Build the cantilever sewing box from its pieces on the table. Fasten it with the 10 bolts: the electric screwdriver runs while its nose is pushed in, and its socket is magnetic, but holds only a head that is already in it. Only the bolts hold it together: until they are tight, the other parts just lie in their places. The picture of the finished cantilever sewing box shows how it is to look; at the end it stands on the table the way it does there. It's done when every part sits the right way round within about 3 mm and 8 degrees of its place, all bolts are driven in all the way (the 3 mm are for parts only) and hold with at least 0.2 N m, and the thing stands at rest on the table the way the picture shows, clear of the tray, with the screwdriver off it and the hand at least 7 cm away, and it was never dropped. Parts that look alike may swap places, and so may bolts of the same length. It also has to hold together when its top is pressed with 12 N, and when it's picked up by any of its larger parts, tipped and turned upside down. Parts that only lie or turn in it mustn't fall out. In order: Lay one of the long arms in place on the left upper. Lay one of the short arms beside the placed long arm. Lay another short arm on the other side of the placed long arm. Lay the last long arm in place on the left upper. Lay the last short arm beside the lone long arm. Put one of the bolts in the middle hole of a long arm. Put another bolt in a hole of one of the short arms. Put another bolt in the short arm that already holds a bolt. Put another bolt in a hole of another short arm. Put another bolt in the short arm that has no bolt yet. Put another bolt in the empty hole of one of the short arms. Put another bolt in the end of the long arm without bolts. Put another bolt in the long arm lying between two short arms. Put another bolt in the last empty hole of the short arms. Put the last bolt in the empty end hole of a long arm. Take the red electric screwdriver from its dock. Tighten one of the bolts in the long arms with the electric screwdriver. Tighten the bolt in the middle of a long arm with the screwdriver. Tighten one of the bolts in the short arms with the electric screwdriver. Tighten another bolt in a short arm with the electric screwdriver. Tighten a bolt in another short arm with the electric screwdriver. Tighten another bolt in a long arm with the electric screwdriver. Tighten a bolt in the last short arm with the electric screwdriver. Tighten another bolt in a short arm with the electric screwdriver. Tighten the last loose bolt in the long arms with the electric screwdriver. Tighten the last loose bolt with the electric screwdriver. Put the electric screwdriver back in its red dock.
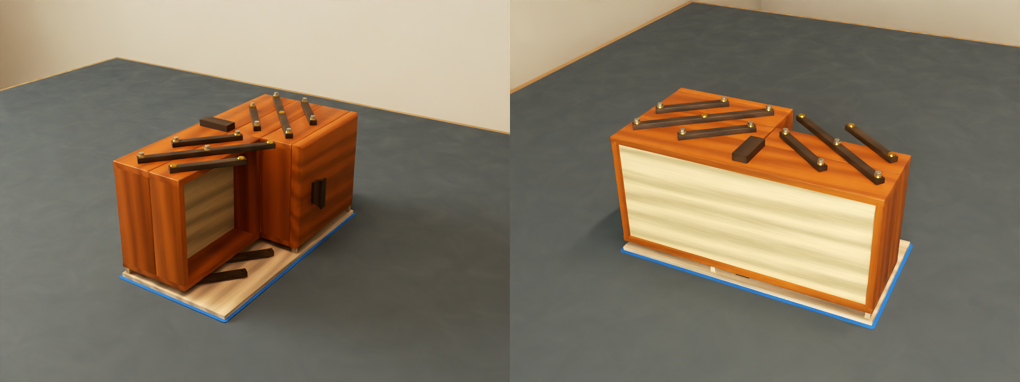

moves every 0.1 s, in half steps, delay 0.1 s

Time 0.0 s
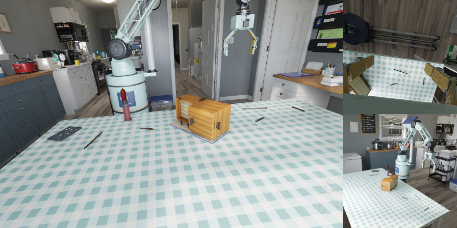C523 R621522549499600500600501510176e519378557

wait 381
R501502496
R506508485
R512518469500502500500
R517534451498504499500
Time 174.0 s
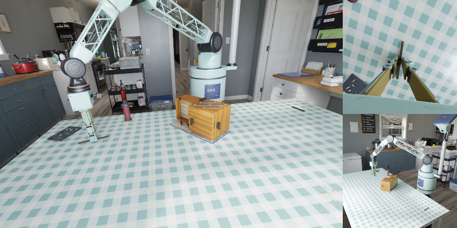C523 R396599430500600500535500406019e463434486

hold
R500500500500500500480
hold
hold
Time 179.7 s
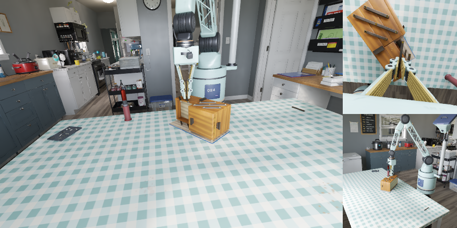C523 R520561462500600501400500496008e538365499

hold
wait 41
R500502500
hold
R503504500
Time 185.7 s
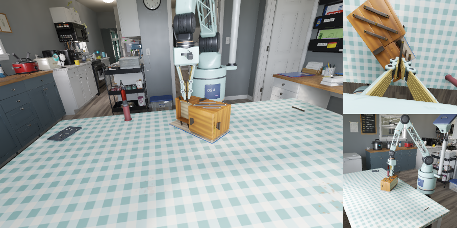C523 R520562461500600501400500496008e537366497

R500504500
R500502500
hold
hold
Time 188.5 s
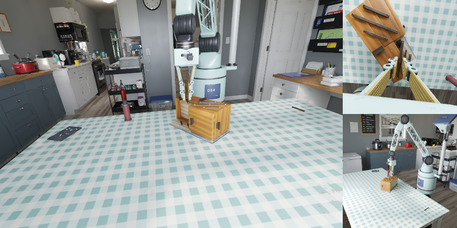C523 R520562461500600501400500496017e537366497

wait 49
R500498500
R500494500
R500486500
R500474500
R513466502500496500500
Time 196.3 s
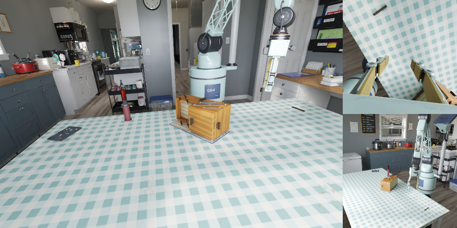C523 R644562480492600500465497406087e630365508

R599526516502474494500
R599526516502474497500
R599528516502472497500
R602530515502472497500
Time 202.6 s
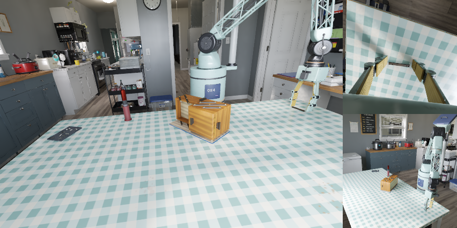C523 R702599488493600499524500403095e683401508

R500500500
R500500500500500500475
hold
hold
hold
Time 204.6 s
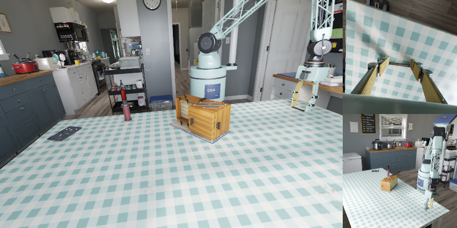C523 R702599488493600499524500403081e683401508

R500494500505496503500
R496490499512492504500
R493486500519488504500
R493484500524488500500
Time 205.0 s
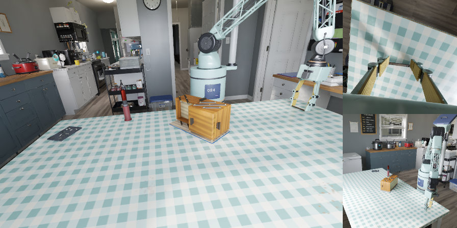C523 R702596488490599507531510406081e681400506

R493484500530490496500
R491486499531494490500
R490486500535496485500
R491486499537496479500
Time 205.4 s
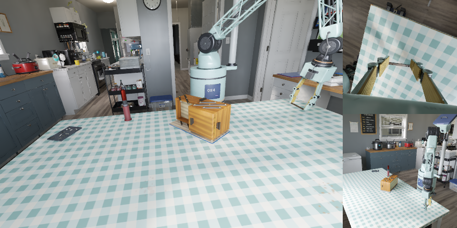C523 R700593489494597526537526411081e674401495

R490488498537498472500
R487490498537502468500
R485492497535506461500
R485494497534510455500
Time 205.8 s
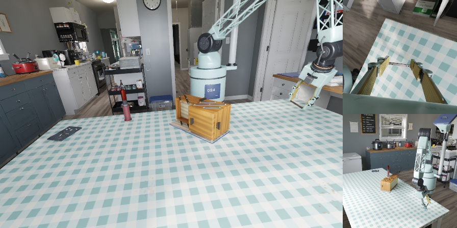C523 R698591488518585550545538420081e661406478

R487500498531514453500
R490508498527518451500
R490514498521522449500
R492516497515526447500
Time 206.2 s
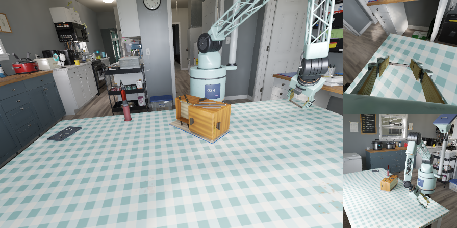C523 R696592488547566559549536421081e646420458

R497516498507530449500
R500518497499532453500
R498518499491534457500
R498518499484534464500
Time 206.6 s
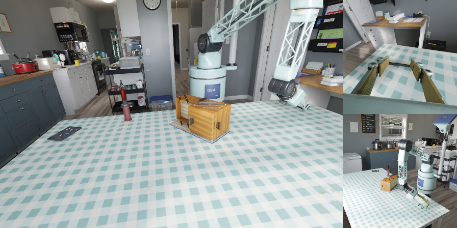C523 R696596487577545544540519410081e634440442

R498518499481532472500
R500516500481524482500
R497512500487514491500
R497506500492506497500
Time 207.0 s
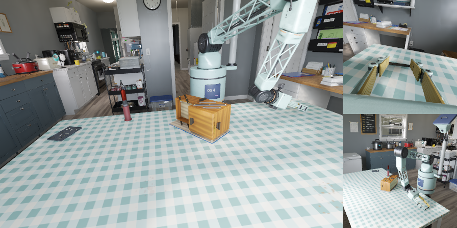C523 R696599487590538523525501403081e632454436

hold
hold
hold
hold
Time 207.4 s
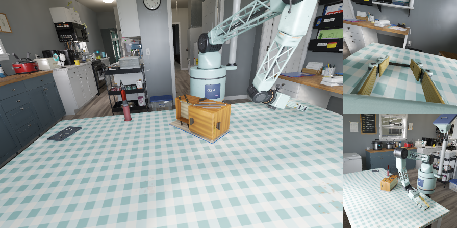C523 R695599487590538522524500403081e632454435

hold
R500500500500500500514
hold
hold
hold
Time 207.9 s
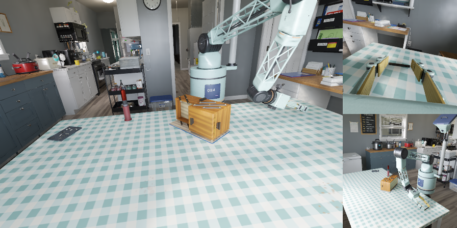C523 R695599487590538522524500403095e632454435

hold
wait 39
R500496500
R500490500
R500480500504498501500
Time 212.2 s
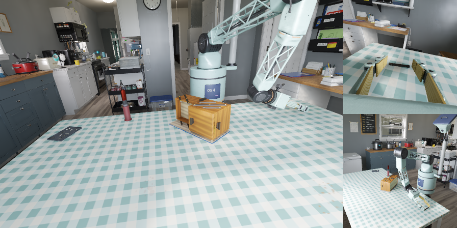C523 R695597487590538523524501403096e631453436

R502474501508494503500
R502474501516482512500
R502476501523472519500
R502480501521466529500
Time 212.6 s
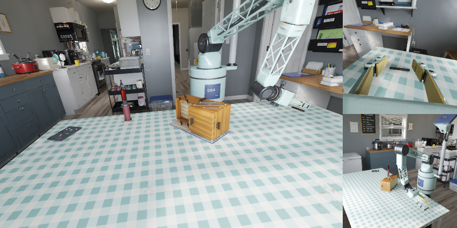C523 R696592487581542540537517409096e631441440

R503482502515466538500
R506482502506466543500
R506482502498470548500
R506482502490474552500
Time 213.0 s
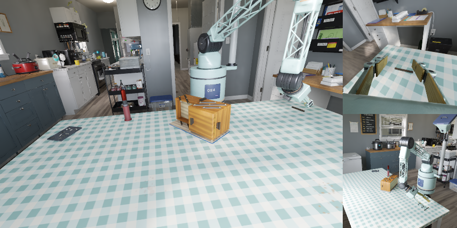C523 R696588488557558558548533419096e641422454

R509482501483478552500
R510482500477482550500
R512482501471486548500
R513484502466490545500
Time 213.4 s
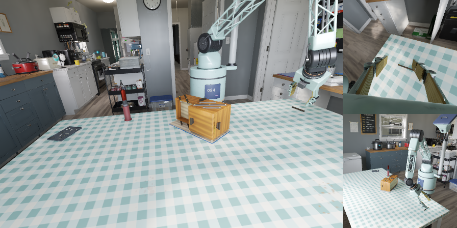C523 R698584488525581553545539420095e654404475

R517490504465492539500
R517498504466496535500
R515504503464500531500
R512512504463502525500
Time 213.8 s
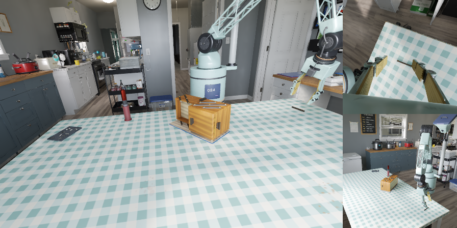C523 R701584488502595532538529412096e666395494

R508516503465504519500
R504520501468508514500
R502520504469510510500
R502522504472510505500
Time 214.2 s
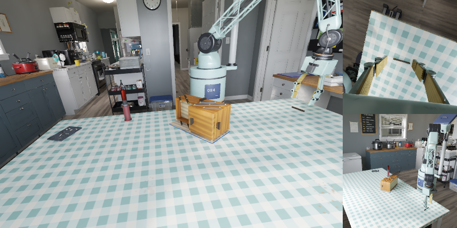C523 R702588488492599510530512405096e674393506

R502522504476512500500
R502522501483510500500
R502518504
R499514502497500500500
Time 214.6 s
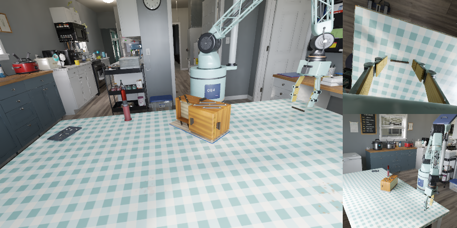C523 R702592489492600499523501403096e679395510

hold
R500500500
hold
hold
hold
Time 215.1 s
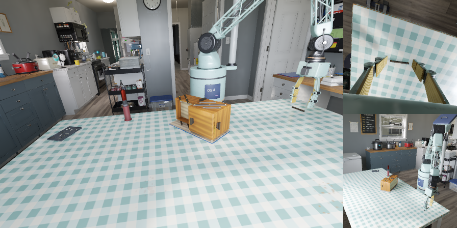C523 R702593489493600499523500403096e680396510

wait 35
R500504500
R500510500
R500518500
R500520500501500498500
R500520500
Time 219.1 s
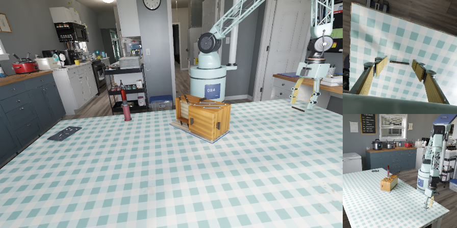C523 R702596489493600499523500403096e681398509

R498516499
R500512500498500499500
R500506500
R500502500
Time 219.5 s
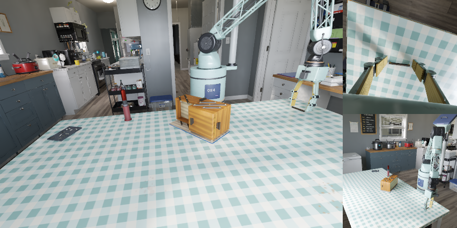C523 R702599489493600499523500403096e683400508

hold
hold
R500500500500500500474
hold
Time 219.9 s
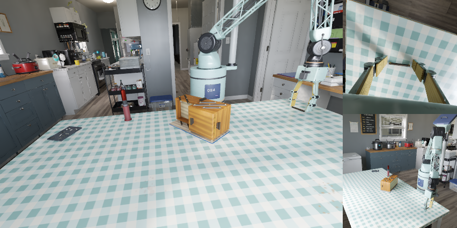C523 R702599488493600498523500403095e683400508

hold
hold
hold
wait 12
R500498500502498501500
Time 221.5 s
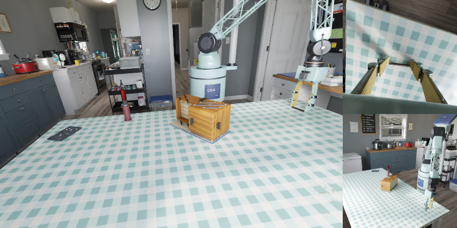C523 R702599488493600498523500403081e683400508

R500496500503496502500
R498492499508494503500
R496488499515490503500
R493484500520488502500
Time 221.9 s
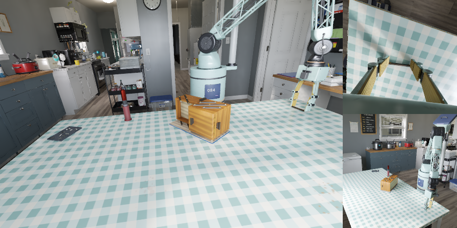C523 R702598488492600502527504404081e681400506

R493484500526490498500
R493486500531492495500
R491488499532492489500
R491486499534494483500
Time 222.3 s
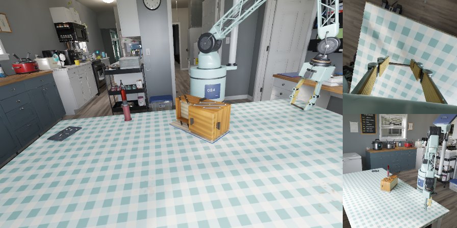C523 R700594488492598519535521409081e675401497

R490486498536498477500
R488488496538500470500
R487490498537504465500
R487494498536508459500
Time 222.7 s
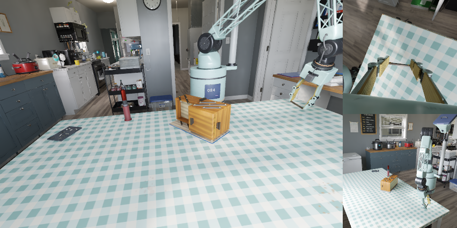C523 R698591488511589545543537418081e663405481

R485498497534512455500
R485506497530516450500
R488512499524518448500
R494516498518524447500
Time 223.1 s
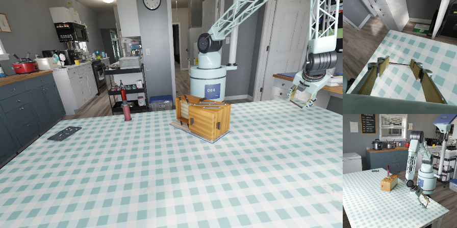C523 R696592488542569559549537421081e647418460

R496516499512528448500
R497516498504532449500
R498518499495534452500
R498518499487534459500
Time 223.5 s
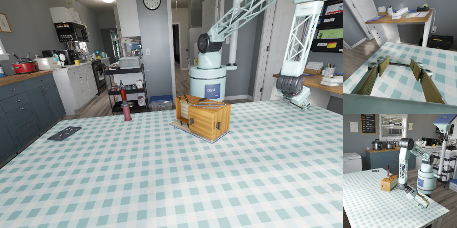C523 R696595487572549550544525414081e634438443

R498518499480534469500
R498518499481528479500
R499514502484520488500
R499510502490510493500
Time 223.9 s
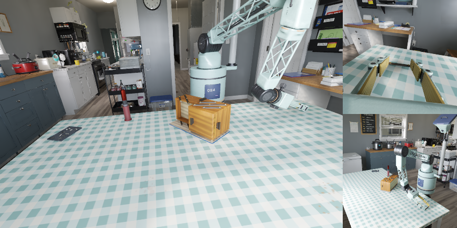C523 R695599486589538524525502403081e631453436

hold
hold
hold
hold
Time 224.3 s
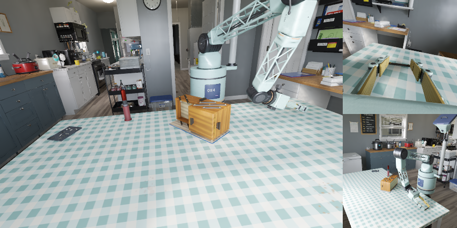C523 R695599487590537523524501403081e631455435

hold
hold
R500500500499500502514
hold
hold
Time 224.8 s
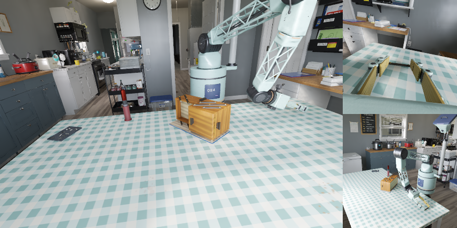C523 R695599487590538522524500403089e631455435

hold
hold
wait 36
R500496500
R500490500
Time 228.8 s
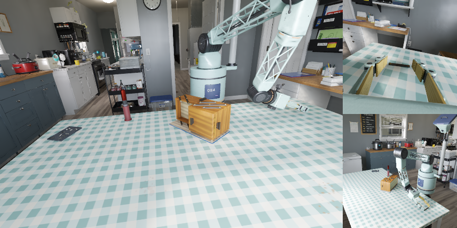C523 R695599487590538522524500403095e631454435

R500482500
R499474502
R499472502
R500476500
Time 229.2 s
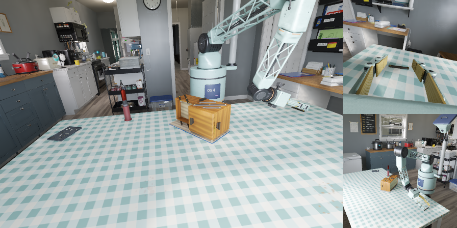C523 R695595487590538522524500403095e631448437

R501486498
R500494500501500498500
hold
R500500500
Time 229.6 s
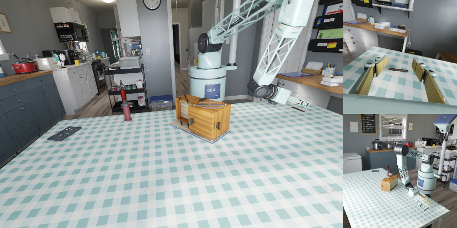C523 R695592487590538522524501403095e630447438

hold
hold
hold
R503500500 B500499500
R504500501
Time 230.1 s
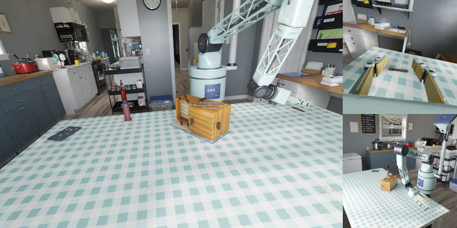C523 R695592487590537522524501403095e630447438

R504500501 B500498500
R504500501 B500497500
R506500499 B500497500
R507500500 B500496500
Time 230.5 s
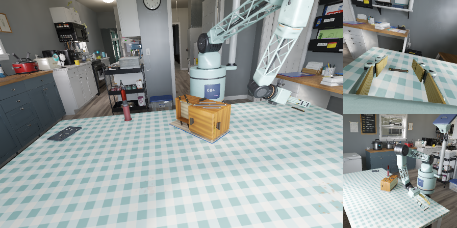C523 R695592487590537522524501403095e631447438

R509500501 B500496500
R509500501 B500495500
R513500502 B500495500
R513500502 B500494500
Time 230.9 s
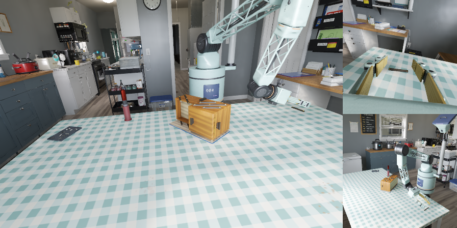C523 R695592487590537522524501403095e631446439

R513500502 B500493500
R512500501 B500493500
R514500500 B500492500
R516500502 B500492500
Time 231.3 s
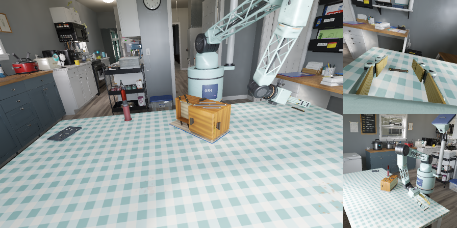C523 R695592487590537522524501403095e631446440

R518500503 B500491500
R519500501 B500491500
R519500501 B500490500
R520500502 B500490500
